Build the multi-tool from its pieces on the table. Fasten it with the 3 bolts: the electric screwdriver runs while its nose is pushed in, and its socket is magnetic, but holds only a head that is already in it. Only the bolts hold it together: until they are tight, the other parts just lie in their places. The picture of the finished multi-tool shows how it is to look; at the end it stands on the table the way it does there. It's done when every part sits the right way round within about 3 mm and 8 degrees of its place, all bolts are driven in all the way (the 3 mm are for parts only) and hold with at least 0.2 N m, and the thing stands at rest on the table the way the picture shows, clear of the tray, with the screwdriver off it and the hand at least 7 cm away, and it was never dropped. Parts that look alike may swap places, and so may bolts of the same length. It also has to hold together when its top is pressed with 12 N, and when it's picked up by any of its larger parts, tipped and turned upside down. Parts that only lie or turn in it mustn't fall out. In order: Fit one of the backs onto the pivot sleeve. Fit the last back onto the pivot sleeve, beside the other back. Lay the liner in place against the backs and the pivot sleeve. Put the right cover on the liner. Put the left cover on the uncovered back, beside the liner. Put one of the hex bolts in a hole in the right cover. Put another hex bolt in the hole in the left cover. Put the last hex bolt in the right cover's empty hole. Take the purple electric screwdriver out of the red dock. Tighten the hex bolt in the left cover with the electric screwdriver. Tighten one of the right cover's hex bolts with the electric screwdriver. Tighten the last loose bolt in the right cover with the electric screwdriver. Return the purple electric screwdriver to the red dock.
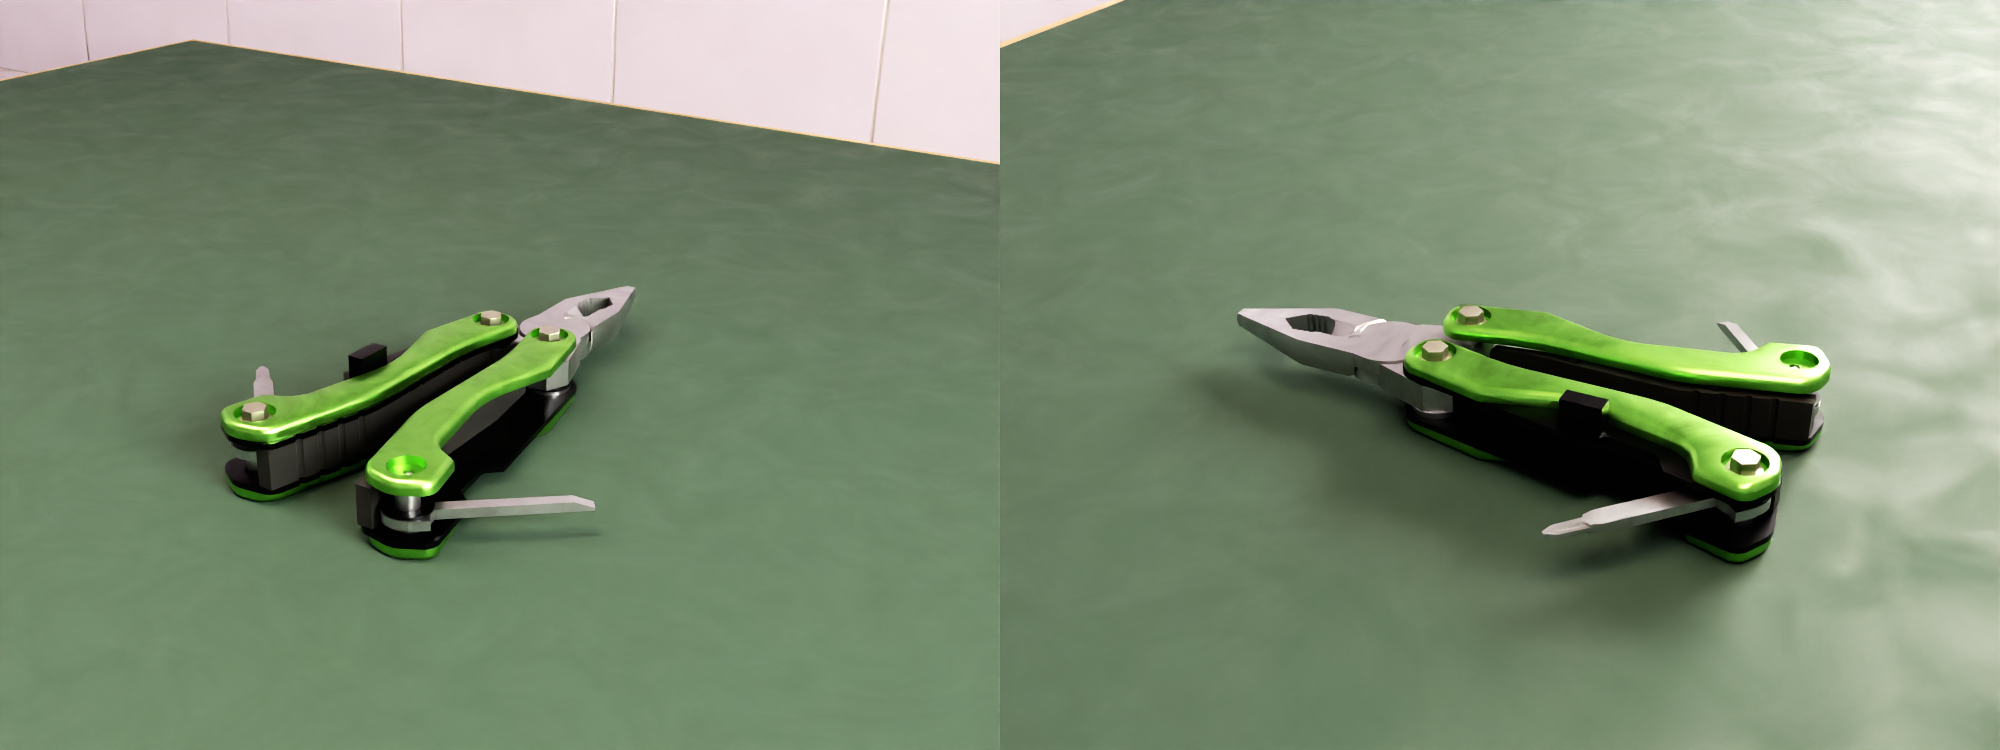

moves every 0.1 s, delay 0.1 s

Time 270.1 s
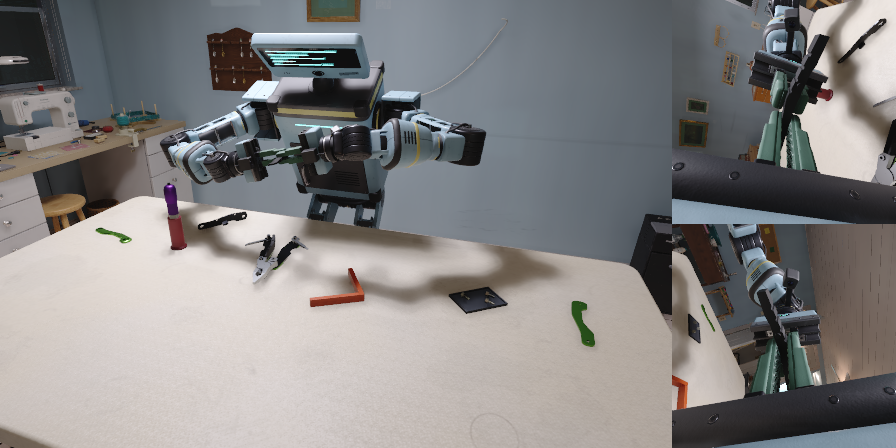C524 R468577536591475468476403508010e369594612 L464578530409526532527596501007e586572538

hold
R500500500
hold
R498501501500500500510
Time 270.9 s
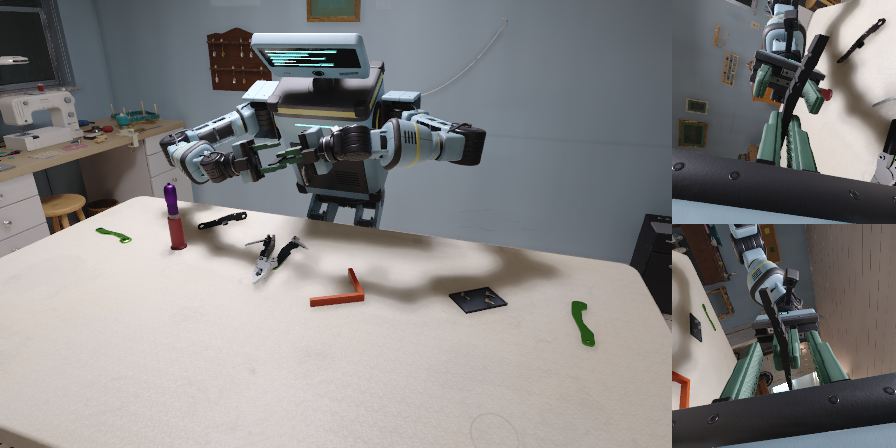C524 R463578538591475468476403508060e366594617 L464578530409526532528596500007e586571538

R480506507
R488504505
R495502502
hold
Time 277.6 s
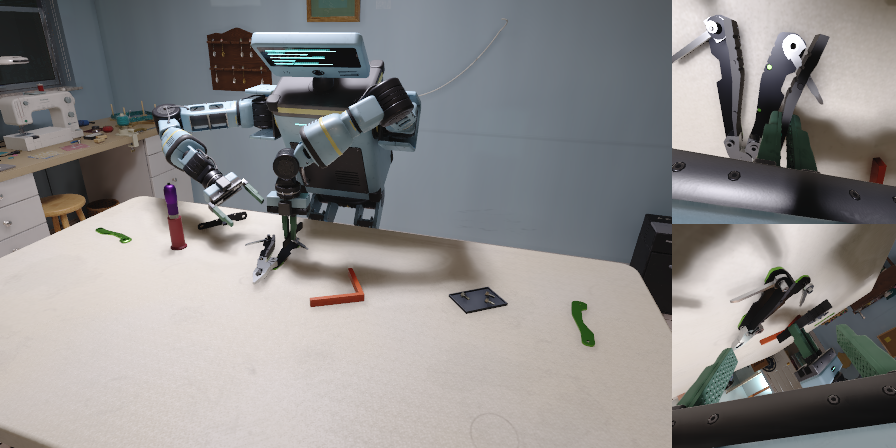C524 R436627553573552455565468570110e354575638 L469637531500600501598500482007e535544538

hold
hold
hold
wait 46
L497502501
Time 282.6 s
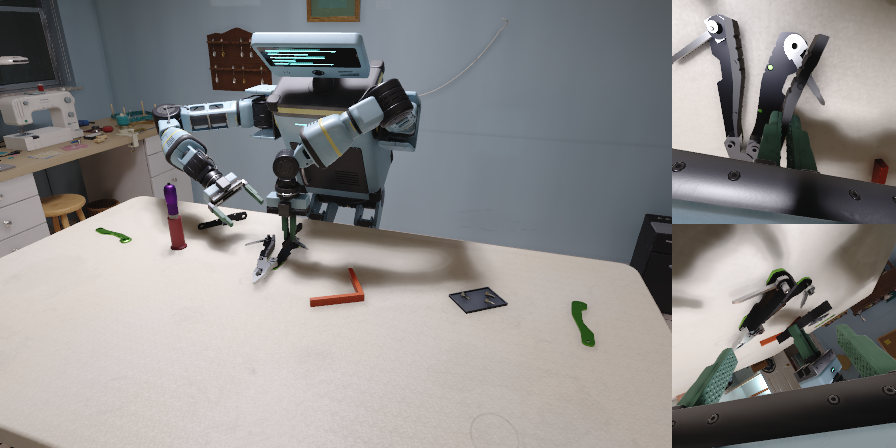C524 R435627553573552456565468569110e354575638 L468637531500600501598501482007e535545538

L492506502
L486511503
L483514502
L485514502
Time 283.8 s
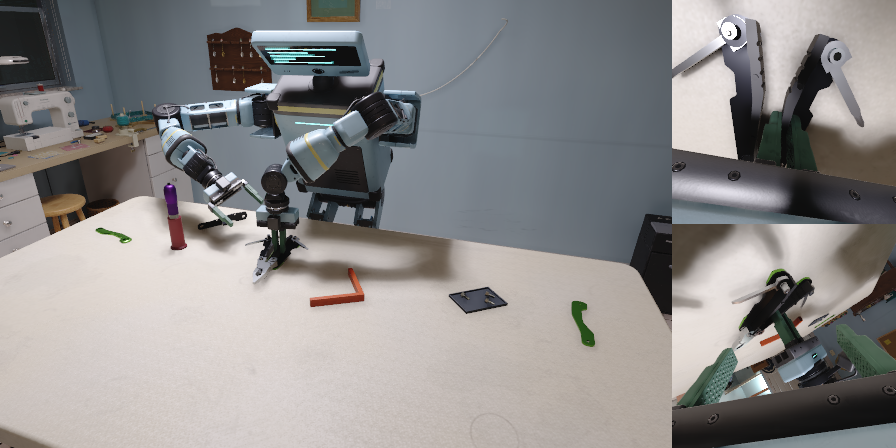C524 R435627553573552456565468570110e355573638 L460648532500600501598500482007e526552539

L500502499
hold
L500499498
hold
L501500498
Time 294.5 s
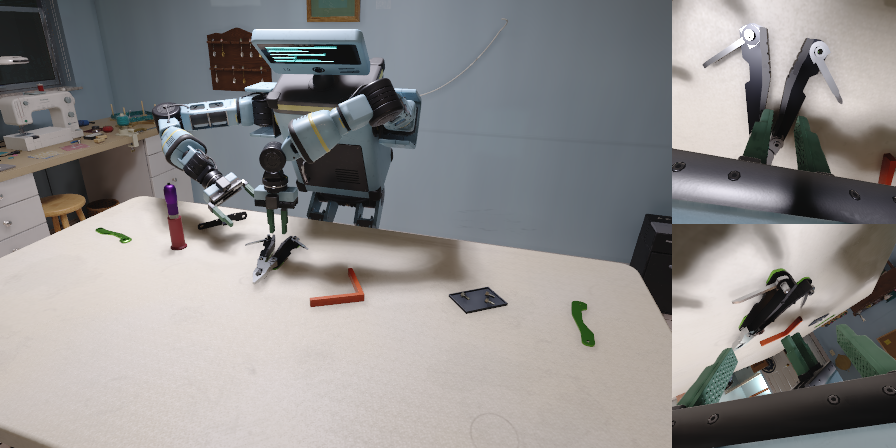C524 R435627553573552456565468569110e355574638 L460633532500600501598500482025e529544540

R497501506499494508492
R494502510499488514500
R491503514499484519487
R490502516499481522500
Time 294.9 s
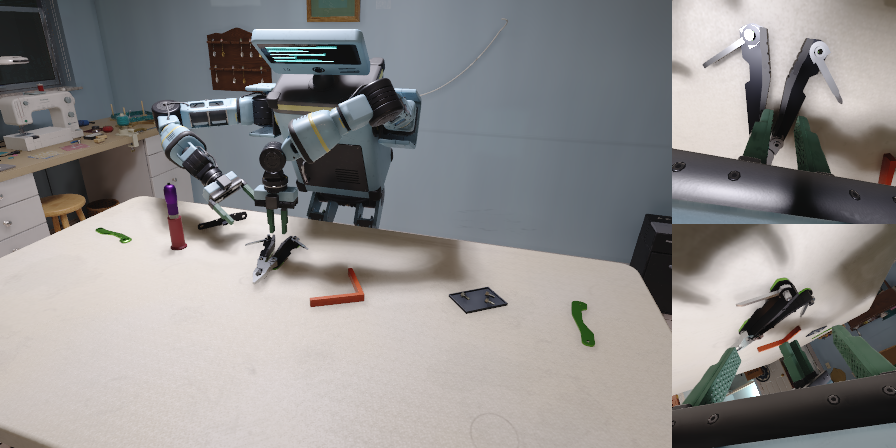C524 R433628556569562464559479578096e355569637 L460633532500600501598500482025e529544540

R489502517500479522494
R488502517501477521500
R487502517502476520493e505483486
R486501517503475519500
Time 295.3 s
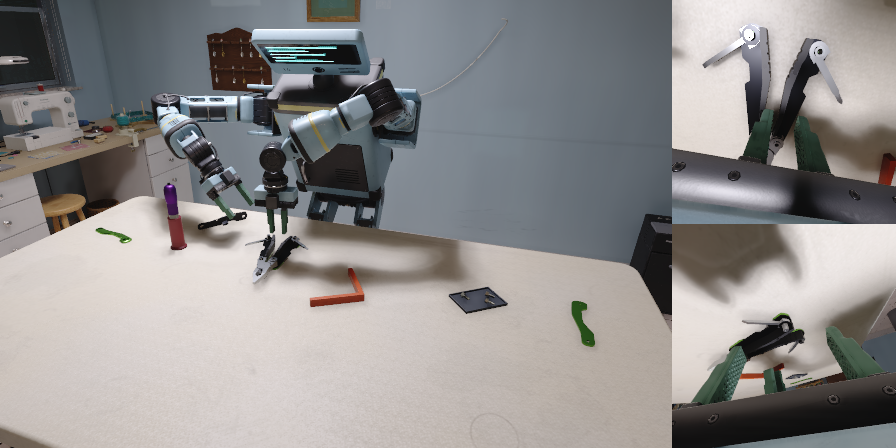C524 R428629563555582484536495593083e356562632 L460633532501600501598500482025e529544540

R486501516504475517494
R487501517505474516500
R487500517506474515493
R487500516507474513500e511488480
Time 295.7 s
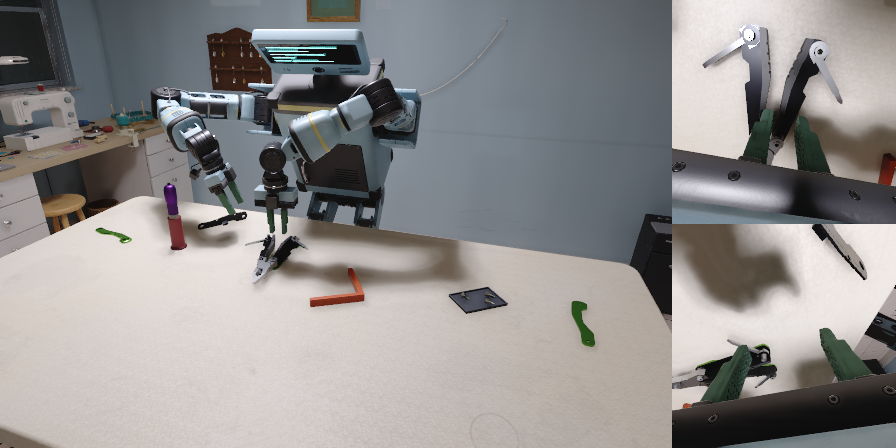C524 R422629571534594506499494600070e359557625 L460633532501600501598500482025e529544540

R488501515509473512494
R489502514510473511500
R489503512511474510497
R489507512510479508500
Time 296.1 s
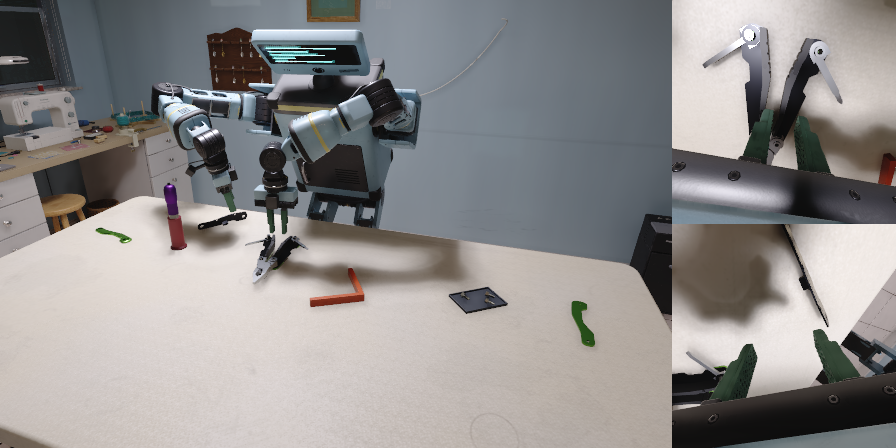C524 R417630577510595528463478590060e364554616 L460633532500600501598500482025e529544540

R490511512507486505500
R493515510504493502500e503503495
R497516505 Le499497501
R499511502e501504498
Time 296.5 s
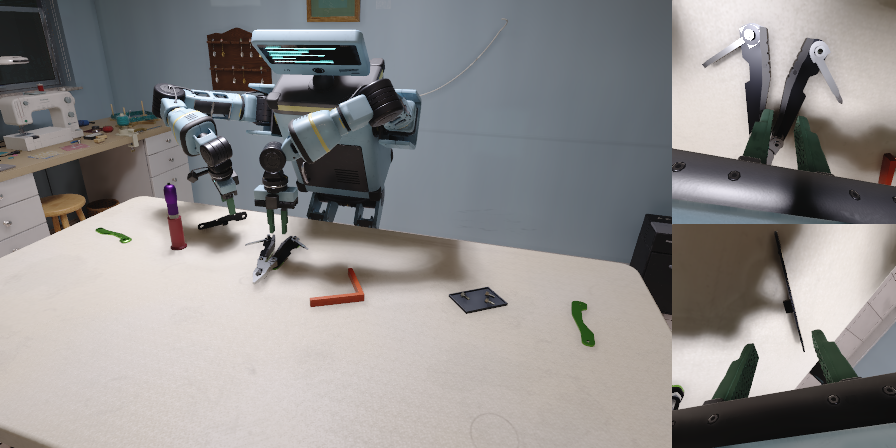C524 R413635581499593538449467579060e366555613 L460633532501600501598500482025e529544540

Le499497501
Re499504500
hold
hold
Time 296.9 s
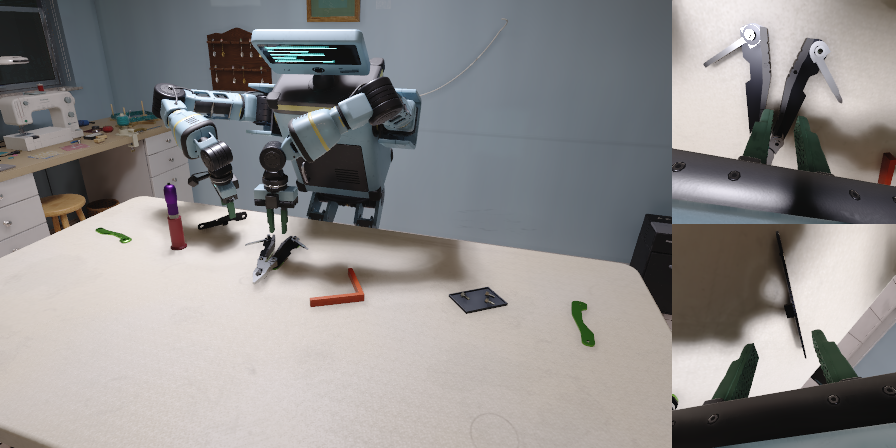C524 R413636581499593537449467580060e366556613 L460632532500600501598500482025e529543540

hold
hold
hold
hold
hold
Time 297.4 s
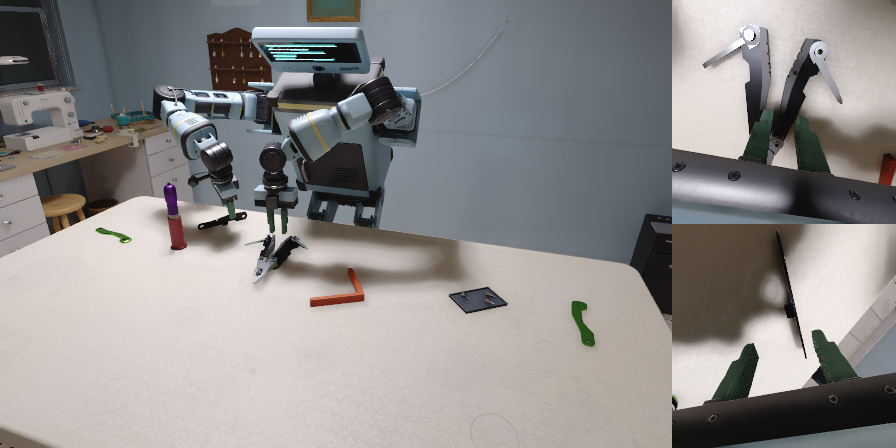C524 R413637582499593537449467580060e366556613 L460633532500600501598500482025e529543540

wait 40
R500500500500500500491
R496502500500499501500
R490506500500499501478
R480512501500499500500
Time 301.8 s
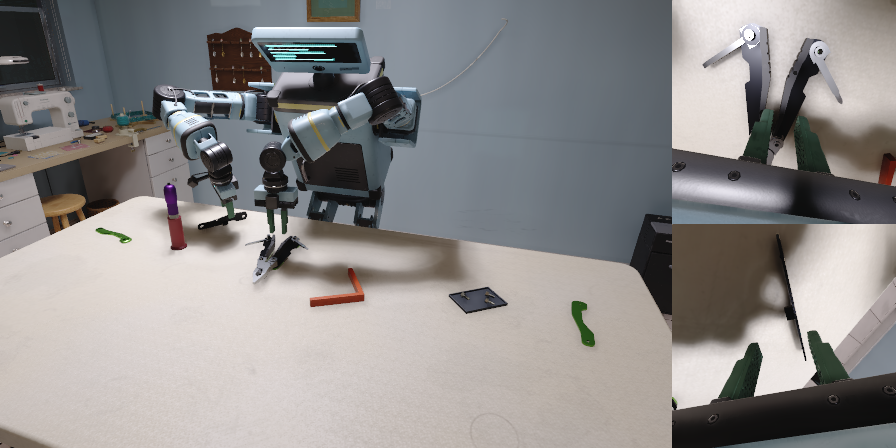C524 R411638581497593537449467579037e365556613 L460633532500600501598500482025e529543540

R472516503500499500484
R474517504500499500500
R483516505500499500497
R491514504
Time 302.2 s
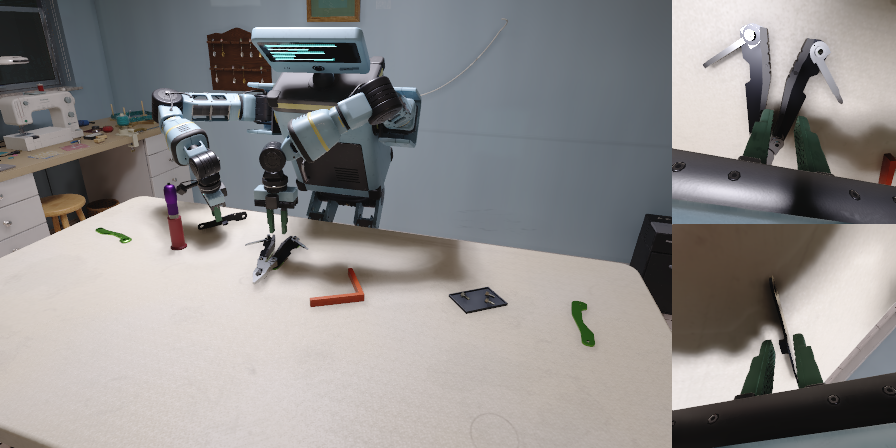C524 R401645583497593537447467578018e362560619 L460633532500600501598500482025e529543540

R496513504
R499509503
hold
R500500500
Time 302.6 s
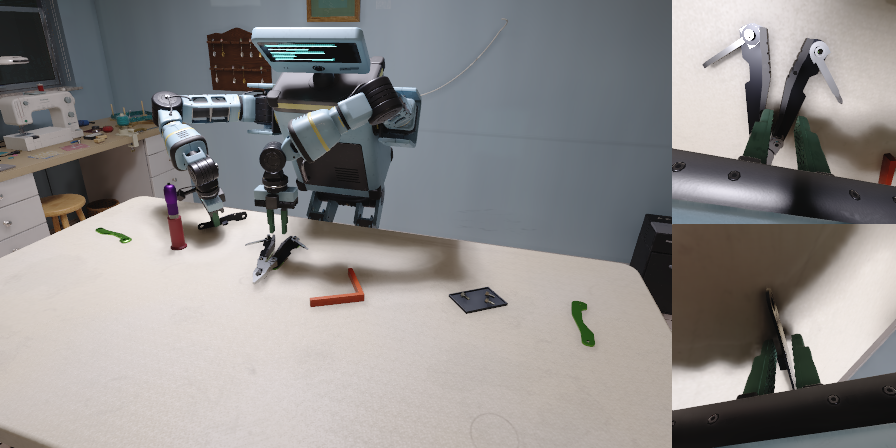C524 R400648584497593537447467578018e362562619 L460633532500600501598500482025e529543540

R500500500500500501482
hold
hold
R500499500
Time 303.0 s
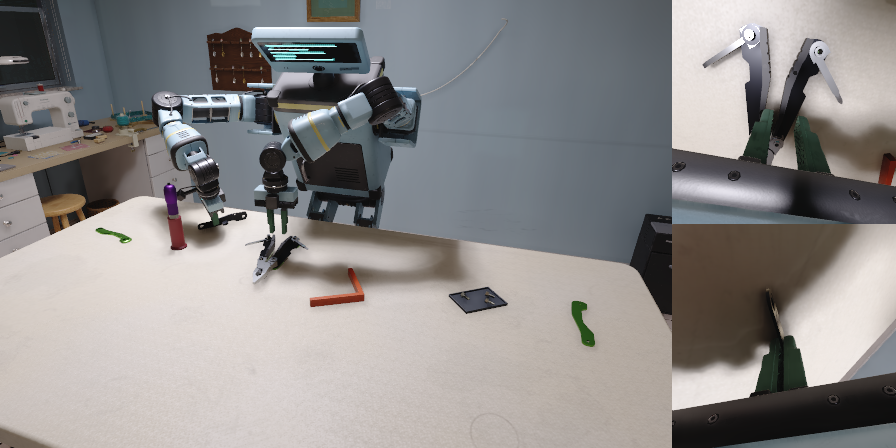C524 R400649584496593538448466578002e362562619 L460633532500600501598500482025e529543540

hold
hold
R500500500
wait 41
R500499500
R500493500e500494501
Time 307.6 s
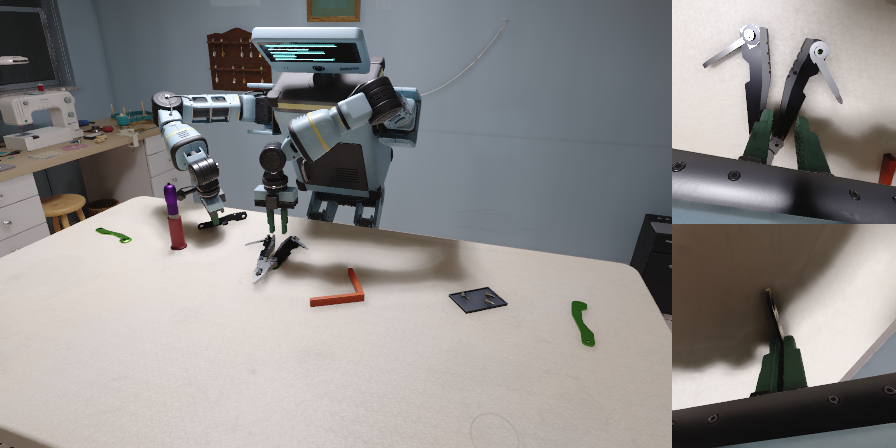C524 R400648584496593537448466578002e362562619 L460633532500600501598500482025e529543540

R500485500
R503472498
R507462496500500499500
R515462490496498492500
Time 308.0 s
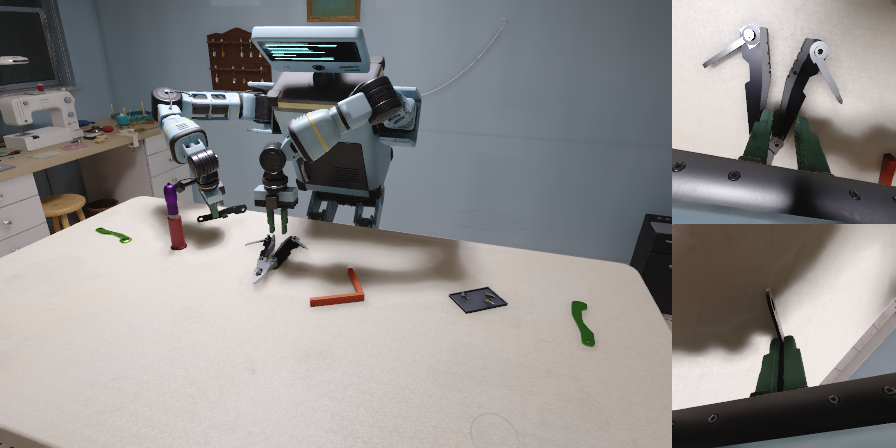C524 R401637583497593537448467579002e361557621 L460633532501600501598500482025e529543540

R524472485492497482500e495493512 L500499500500500501503
R532483480488496477500 L501494502502501502500
R537489475486496475500 L502487504504502504508
R539493474484496475500 L506475507508504508500
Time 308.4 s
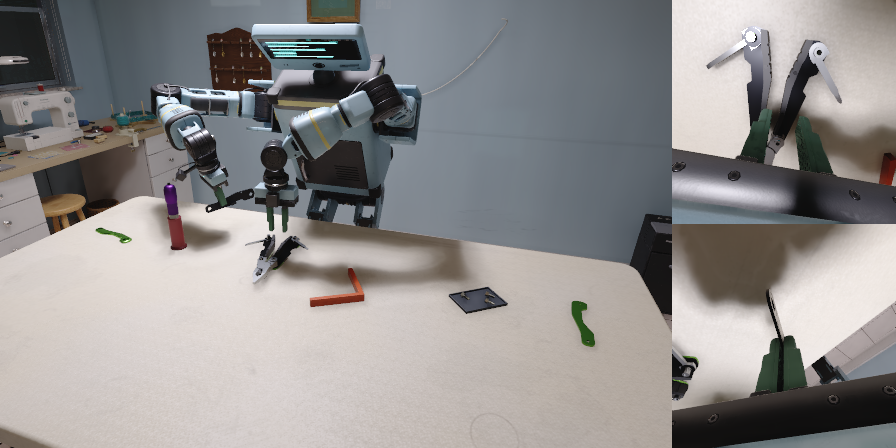C524 R414629575524595522438497578002e360557624 L461630533498600504598503481036e531542539

R540492472482496475500 L508458510512506513508
R541492473481496476500e497514503 L510451511514508515500
R540491473480496477500 L510449512514508516510e547502496
R539490473480497478500 L509451514515508517500
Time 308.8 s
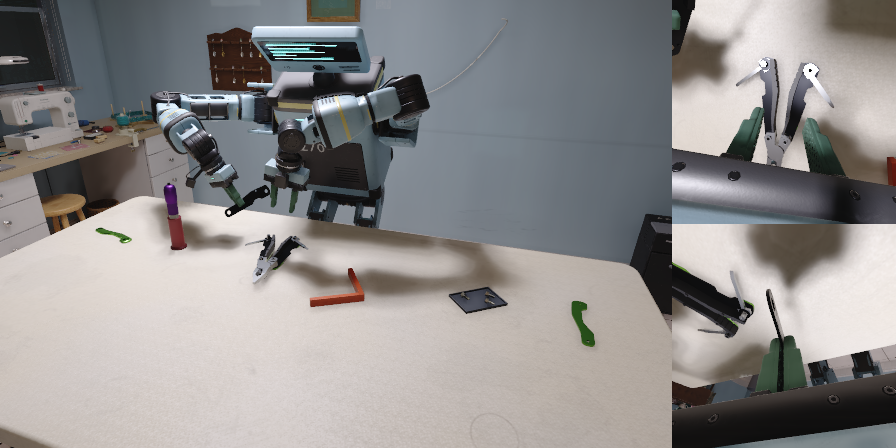C524 R432625563555584500439540569002e359563626 L465611537478595524592528474054e551542536

R538488472479498478500 L506453515515508519500
R537490472478499479500 L499483519511506514500
R535489473478500481500 L490512522505503507500e500512496
R528491479482501485500 L486524520
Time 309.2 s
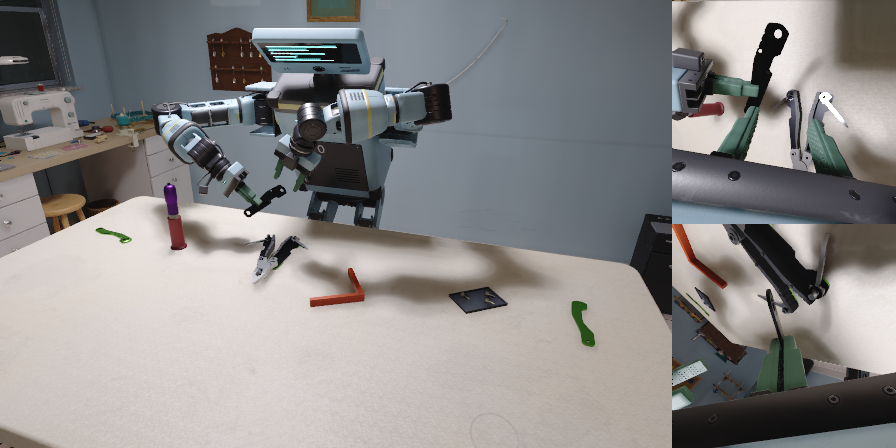C524 R448620551577560478455575549002e359573624 L465602545463584539582549472054e560546535

R518494486488501490500 L489520513501500500504
R510498493494500495500 L495512506501500500500
L499504502500500501497
hold
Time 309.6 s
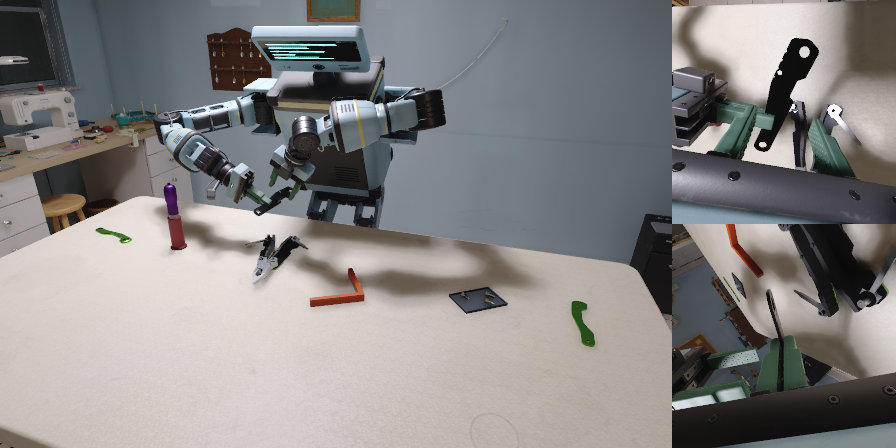C524 R453618547582550471462584540002e361578623 L462608549463584540582550472055e558549534

hold
hold
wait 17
L500501500500500500490
L498505502
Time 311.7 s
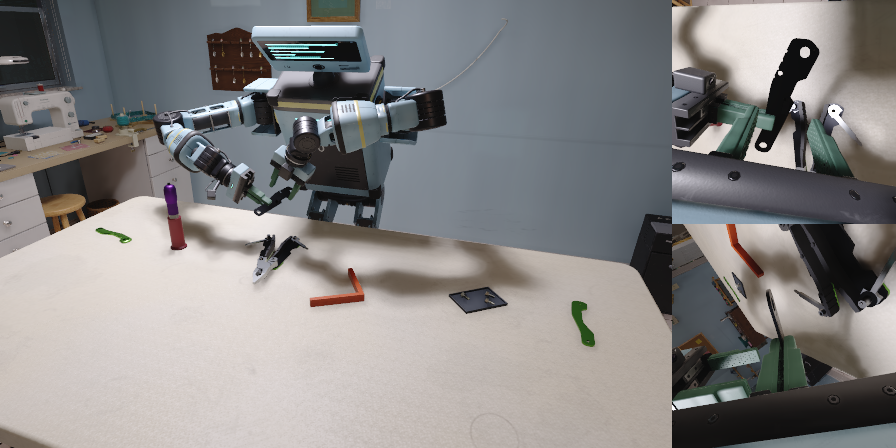C524 R453619547581550471462584540002e361578623 L462608549462584540582550472055e558549534

L496510505500500500478
L494514507
L493516508500500500490
L494515507e491503499
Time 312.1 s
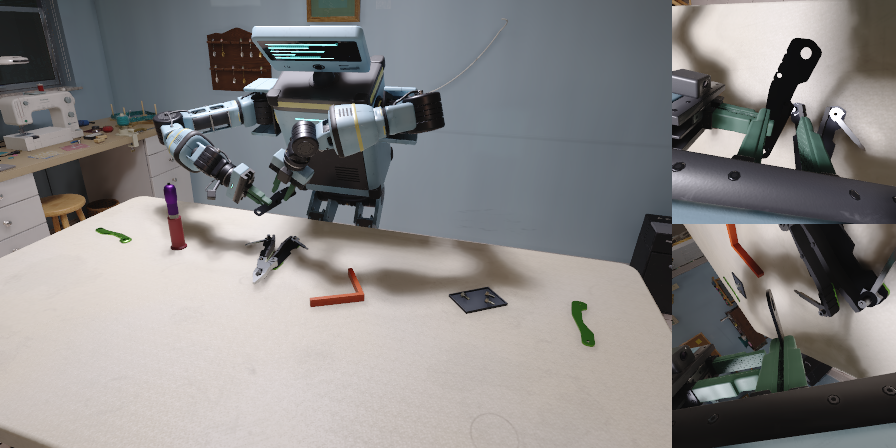C524 R453619547581550471462584540002e361578623 L460613551463584540582550472025e555551534

L495511505
L497506502
L500504501
hold
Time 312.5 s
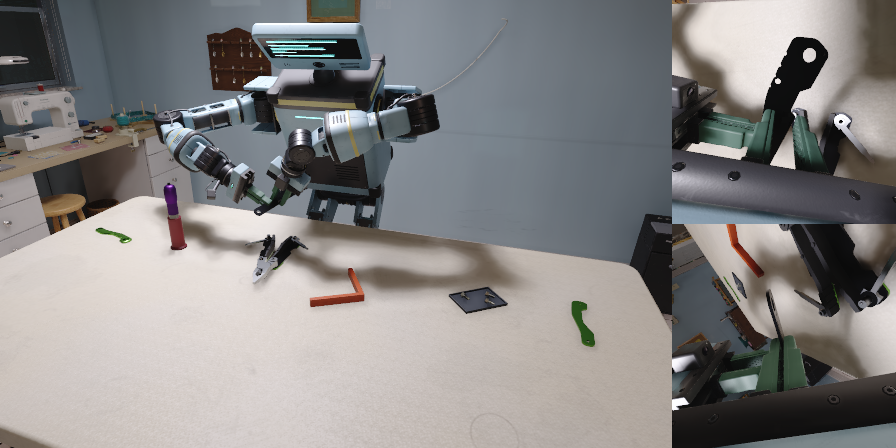C524 R453619547581550471462584540002e361577623 L458617553463584540582550472022e553552534

L500499500500500500478
hold
hold
hold
